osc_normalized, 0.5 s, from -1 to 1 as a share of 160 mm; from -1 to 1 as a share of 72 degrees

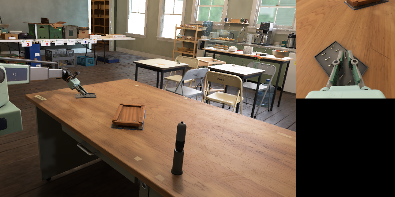R 764 439 31, 29 -80 -53, -94 -35 0, 11. Base. Camera -147 -1109 578, 68 66 -31, 71 -70 6

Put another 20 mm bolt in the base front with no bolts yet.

[-0.008, -0.009, -0.052, 0.000, 0.000, 0.041, 0.76, 0.000, 0.000, 0.000]
